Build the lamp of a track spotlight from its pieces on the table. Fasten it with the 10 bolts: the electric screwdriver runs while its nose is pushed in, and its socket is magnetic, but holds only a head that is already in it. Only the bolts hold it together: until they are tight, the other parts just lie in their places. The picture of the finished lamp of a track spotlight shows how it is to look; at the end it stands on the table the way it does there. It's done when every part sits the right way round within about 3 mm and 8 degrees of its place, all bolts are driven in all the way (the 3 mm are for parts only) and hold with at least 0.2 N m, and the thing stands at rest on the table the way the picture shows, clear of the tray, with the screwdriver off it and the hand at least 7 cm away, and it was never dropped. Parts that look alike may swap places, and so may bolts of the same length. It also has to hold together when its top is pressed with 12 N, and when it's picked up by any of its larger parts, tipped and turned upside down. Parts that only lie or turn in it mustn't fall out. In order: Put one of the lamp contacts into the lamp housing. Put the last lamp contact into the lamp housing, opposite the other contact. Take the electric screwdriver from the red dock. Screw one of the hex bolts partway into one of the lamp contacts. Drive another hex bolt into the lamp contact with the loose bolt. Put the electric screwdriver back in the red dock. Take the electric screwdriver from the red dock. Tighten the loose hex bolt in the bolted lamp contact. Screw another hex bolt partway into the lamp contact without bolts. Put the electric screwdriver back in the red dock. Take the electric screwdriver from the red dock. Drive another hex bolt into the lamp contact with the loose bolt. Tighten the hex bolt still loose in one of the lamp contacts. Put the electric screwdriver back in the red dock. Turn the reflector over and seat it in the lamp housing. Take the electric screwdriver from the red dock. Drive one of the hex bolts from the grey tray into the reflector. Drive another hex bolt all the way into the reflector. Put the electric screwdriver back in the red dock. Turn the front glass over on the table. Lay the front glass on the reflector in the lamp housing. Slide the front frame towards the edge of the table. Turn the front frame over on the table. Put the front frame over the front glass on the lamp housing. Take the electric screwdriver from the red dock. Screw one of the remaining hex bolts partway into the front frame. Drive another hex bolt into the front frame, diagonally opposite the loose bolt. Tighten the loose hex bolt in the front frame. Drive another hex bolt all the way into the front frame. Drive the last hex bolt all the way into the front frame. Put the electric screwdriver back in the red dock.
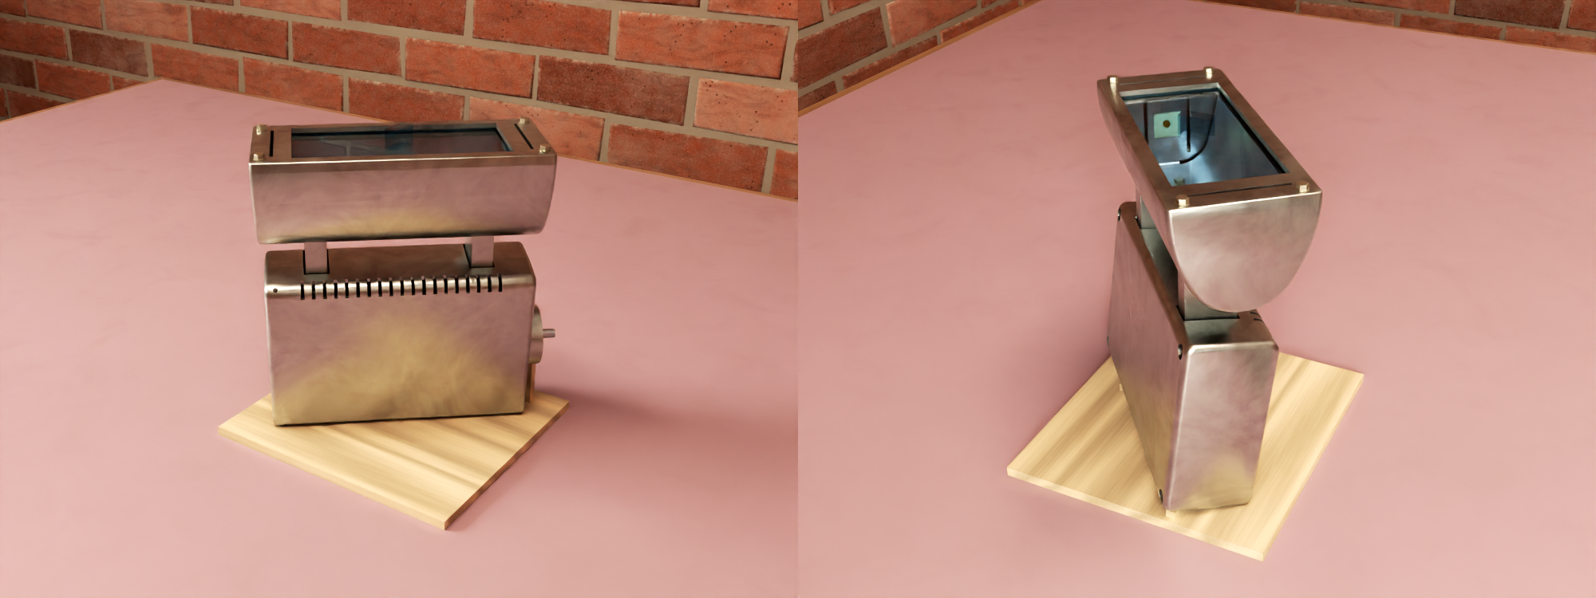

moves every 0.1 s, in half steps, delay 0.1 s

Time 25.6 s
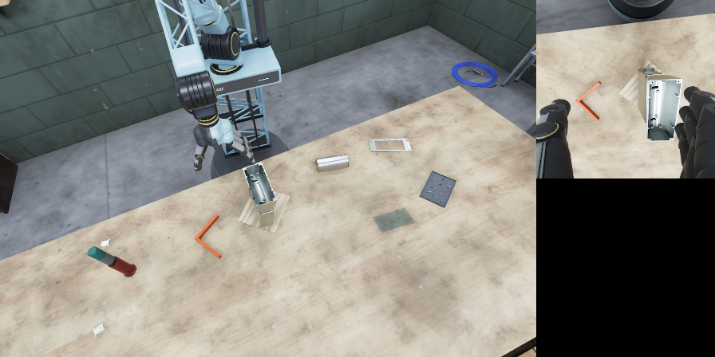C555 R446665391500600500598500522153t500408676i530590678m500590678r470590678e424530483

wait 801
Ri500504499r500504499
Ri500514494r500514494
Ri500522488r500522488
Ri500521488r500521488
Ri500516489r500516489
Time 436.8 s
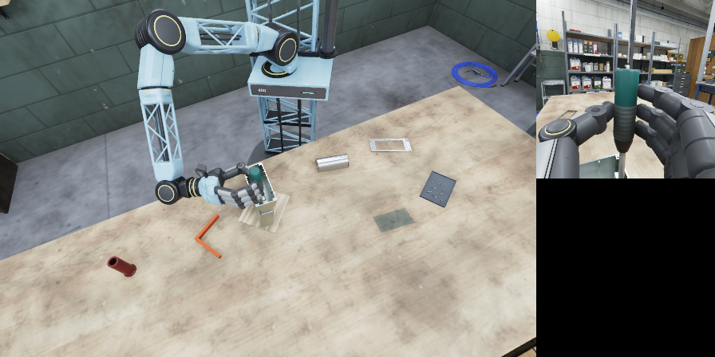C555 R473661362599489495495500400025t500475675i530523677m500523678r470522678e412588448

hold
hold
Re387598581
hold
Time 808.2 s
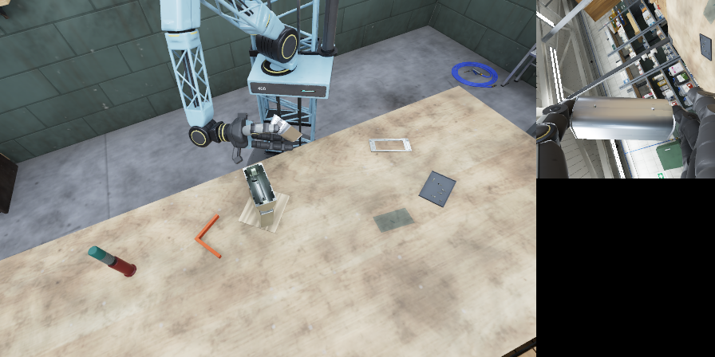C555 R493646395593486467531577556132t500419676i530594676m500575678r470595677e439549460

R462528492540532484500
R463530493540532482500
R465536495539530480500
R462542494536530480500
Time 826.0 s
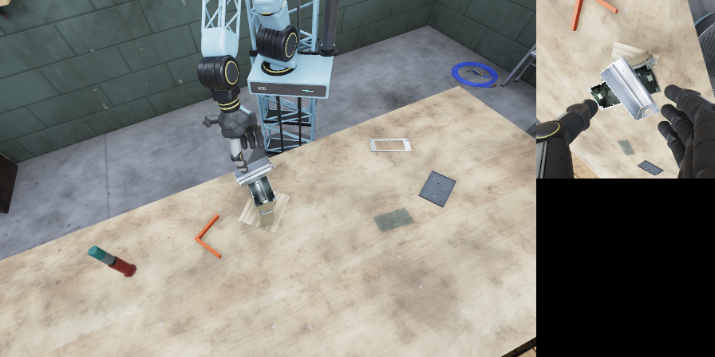C555 R466661390509598484510515598089t500449679i530561681m500561681r470561681e479521488

R499510493514452515500t500509497i500491498m500491498r500491498
R500518494511454512500t500510497i500490499m500490499r500490499
R499524493510458510500t500494499i500495499m500495499r500495499
R500528494508464506500t500491500
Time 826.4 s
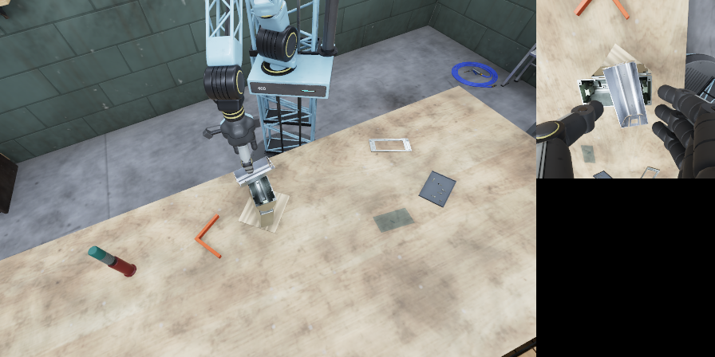C555 R466664389503600495474505597069t500459676i530550678m500550679r470550678e476524481

R500528494507470504500
R500526497504478504500
R500524500501486501500
R501518501500494500500
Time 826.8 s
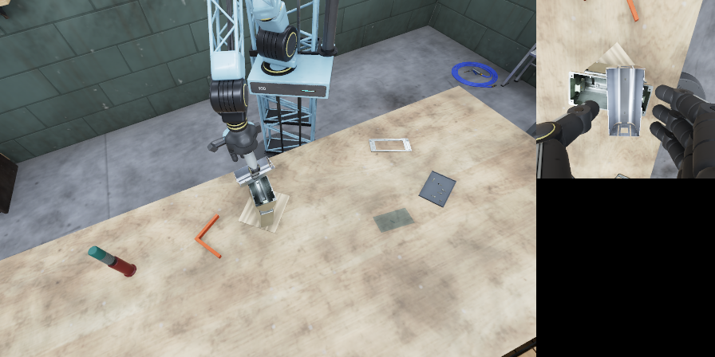C555 R466670387500600500455500589077t500449676i530549678m500550678r470550678e474527475

R501512501
hold
R500502500
hold
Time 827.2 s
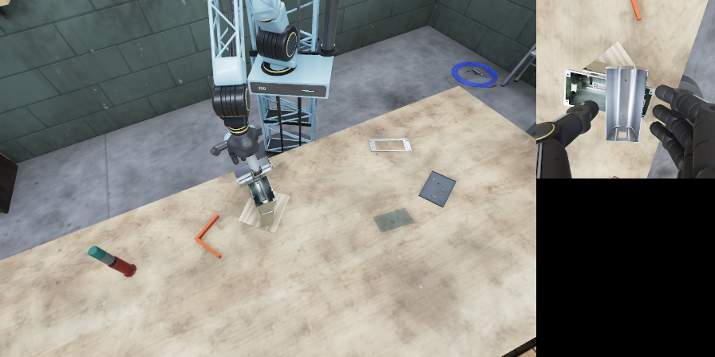C555 R466673388500600500454500589078t500449676i530549678m500550678r470550678e473527474

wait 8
Ri500499500m500499500r500499500
R499504499
R499512499t500502500i500498500m500497500r500497500
R499518496t500504500m500498500r500498500
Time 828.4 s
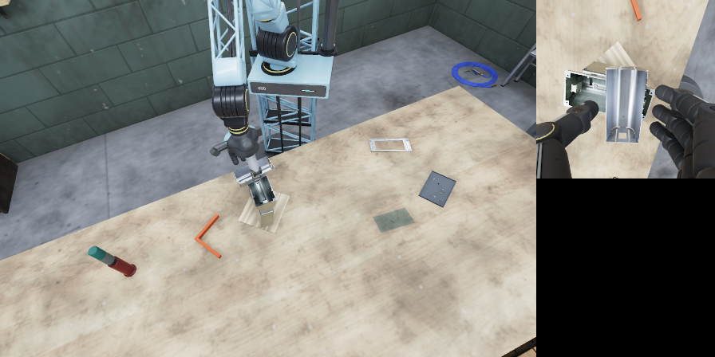C555 R466674387500600500454500589077t500449676i530549678m500549678r470549678e473527473

R499520496500502500500t500508499i500496500m500496500r500496500
R499518499t500515498i500493499m500493499r500493499
R500516500t500511499i500493500
R500510500t500496500i500500501m500501500r500500501
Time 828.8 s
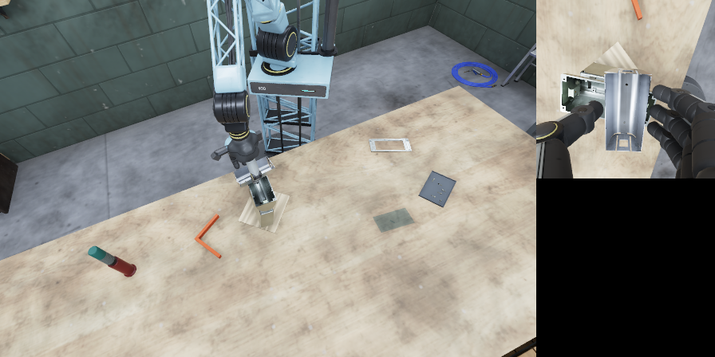C555 R466678387500600500454500589060t500460675i530543677m500543678r470543677e472529470

R500506500t500491501i500503501m500503501r500503501
Rt500490501
Rt500496501m500501500
hold
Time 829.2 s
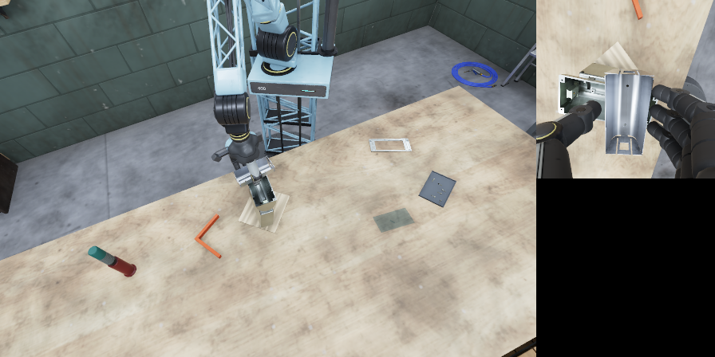C555 R466679387500600500454500589071t500452676i530546678m500546678r470545678e472529470

hold
Rt500501500
Rt500502500i500497500m500498500r500497500
Rt500506500i500494500m500494500r500494500
Rt500509500i500491500m500491500r500491500
Rt500511500i500489500m500489500r500489500
Rt500508500i500494500m500494500r500494500
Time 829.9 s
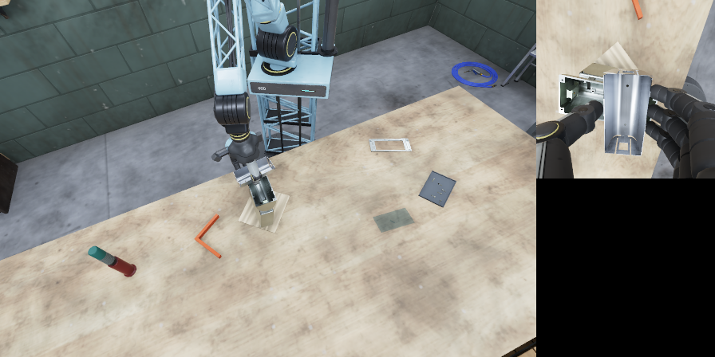C555 R466679387500600500454500589058t500457676i530539679m500539678r470538678e472529470

Rt500503499i500500499m500500499r500500499
Rt500506498i500499499m500500499r500500499
Rr500499499
Rt500507499i500496500m500496500r500496500
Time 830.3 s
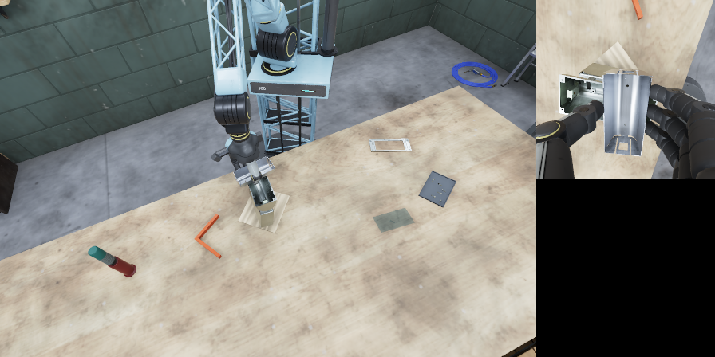C555 R466679387500600500454500589058t500458676i530539678m500540678r470539678e472529470

Ri500496499
hold
Rr500496499
hold
hold
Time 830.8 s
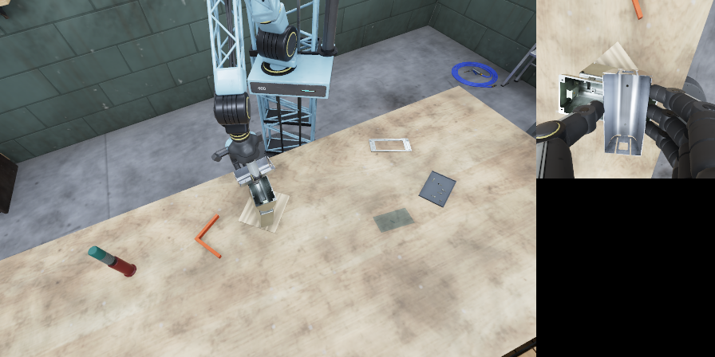C555 R466679387500600500454500589058t500458676i530539678m500539678r470538678e472529470

hold
hold
R500496500
R500494500500496500500
R500494500500492500500i500497500
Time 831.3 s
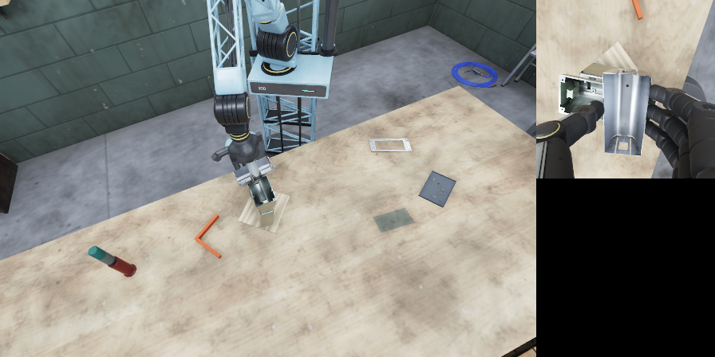C555 R466678387500600500453500588058t500458676i530539678m500539678r470538678e472529470

R501494499500486500500
R504494496500482500500
R506496495500476500500e489504500
R506498492500470500500
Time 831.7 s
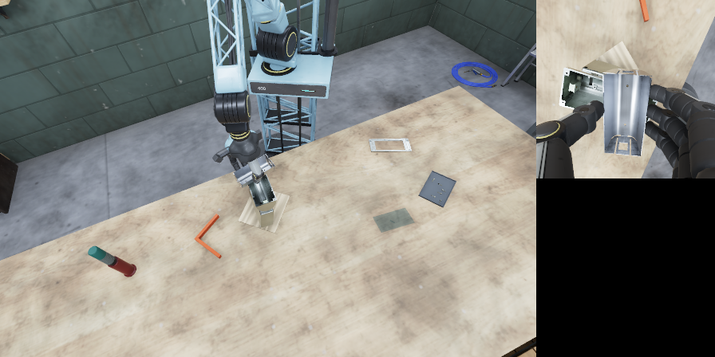C555 R467677386500600500442500581058t500458676i530539678m500539678r470538678e471529471

R504500493500466500500
R507500493500464500500
R507502493500464500500
R506500492500466500500
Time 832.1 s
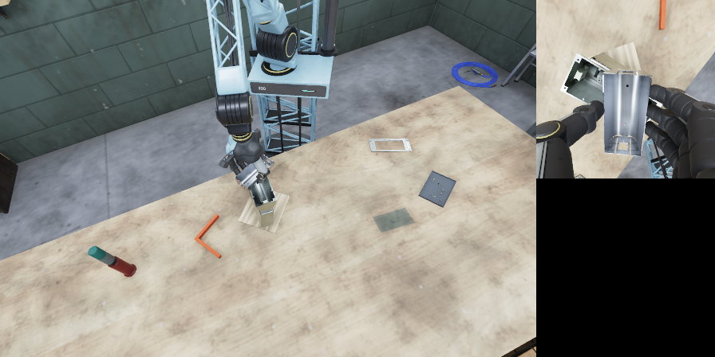C555 R468677384500600500422500563058t500458676i530539678m500539678r470538678e469530470

R506500492500466500500
R507500490500466500500e483506497
R507500490500466500500
R506502492500466500500
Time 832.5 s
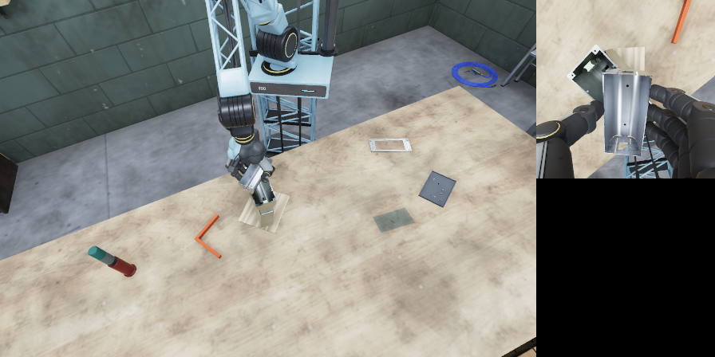C555 R469677382499600500409499541058t500458676i530539678m500539678r470538678e466531469

R507500493500464500500
R507500493500464500500
R504500493500466500500
R506502492500466500500
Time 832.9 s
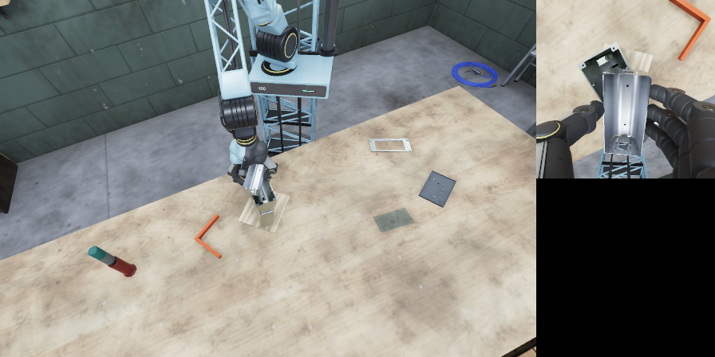C555 R471677381499600500401499515058t500458676i530539678m500539678r470538678e464532468

R506502492500464500500
R506500492500464500500e479508495
R506500492499466499500
R504500493500470500500
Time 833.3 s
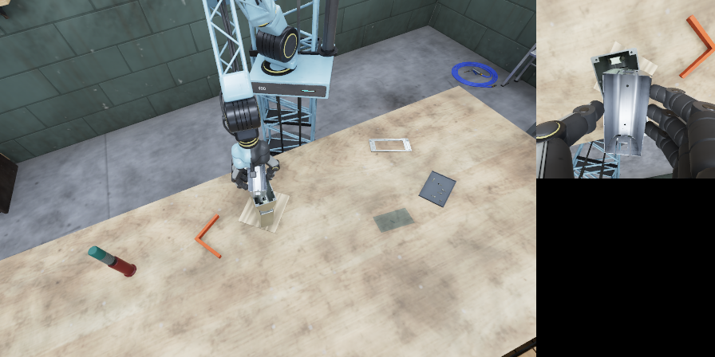C555 R472678379499600500401499488058t500458676i530539678m500539678r470538678e460534467

R506500495500474500500
R506500495500478500500
R502500496500484500500
R500500497501490499500
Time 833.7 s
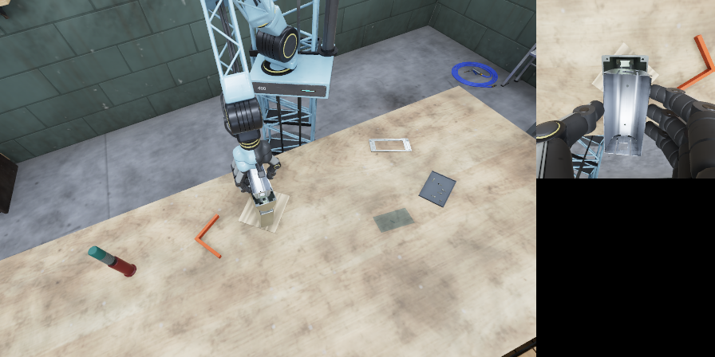C555 R473678378499600500404499471058t500458676i530539678m500539678r470538678e459535466

hold
hold
hold
hold
hold
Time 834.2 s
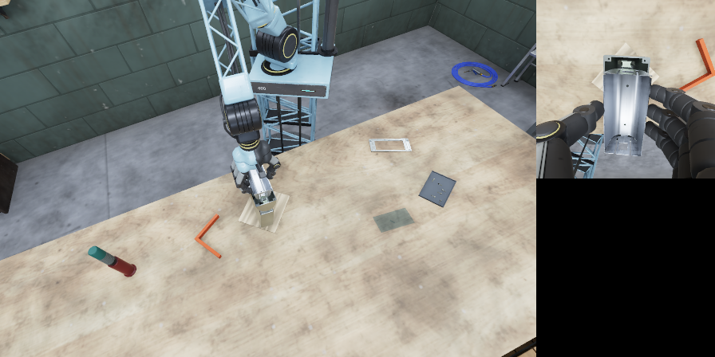C555 R473678378500600500405500470058t500458676i530539678m500539678r470538678e458535466

hold
hold
R501500501499498501500
hold
R500498500500500500500
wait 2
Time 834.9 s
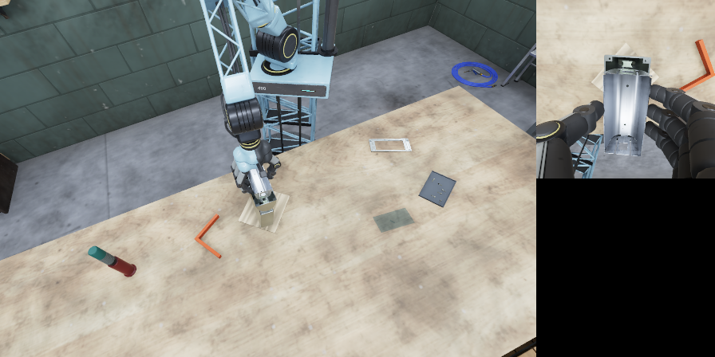C555 R473678378499600500405499469058t500458676i530539678m500539678r470538678e458535466

hold
hold
hold
hold
hold
hold
Rm500497499
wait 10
R500500500
R500504500503500497500
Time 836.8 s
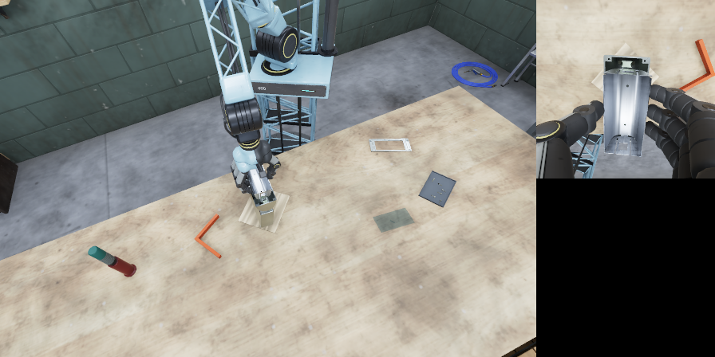C555 R473678378499600500405499469058t500458676i530539678m500539678r470538678e458535466

R500506500507500496500
R499510499510500496500
R500510497510500496500
R499510499507500496500
